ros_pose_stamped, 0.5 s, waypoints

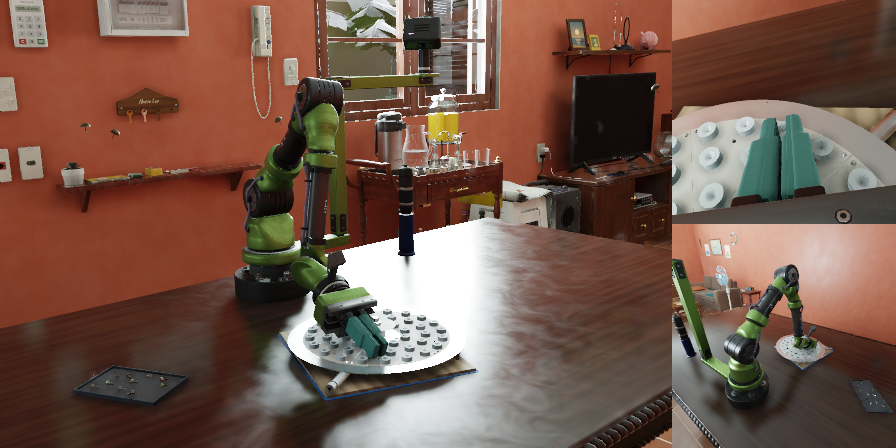R 474 -109 801, 92 -9 -38, -10 -100 1, 6. Camera 1256 -786 1228, -77 60 -21, 62 79 -3
pose: {position: {x: 0.4735, y: -0.1086, z: 0.8013}, orientation: {x: 0.831, y: -0.036, z: 0.554, w: 0.031}}
gripper: {position: 0.0062}

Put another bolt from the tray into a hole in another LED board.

pose: {position: {x: 0.4746, y: -0.1086, z: 0.8003}, orientation: {x: 0.831, y: -0.036, z: 0.554, w: 0.031}}
gripper: {position: 0.0212}
